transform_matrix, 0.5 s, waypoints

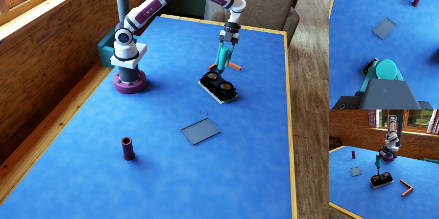R 445 58 190, -6 -51 -86, -99 11 0, 33. Camera 486 -901 814, -22 67 -71, 95 31 0
matrix: -0.097 -0.994 -0.060 0.445 -0.855 0.114 -0.505 0.058 0.509 0.002 -0.861 0.190; gripper: 0.033

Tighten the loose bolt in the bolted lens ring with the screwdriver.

matrix: -0.095 -0.993 -0.063 0.446 -0.857 0.114 -0.502 0.058 0.506 0.006 -0.863 0.188; gripper: 0.000
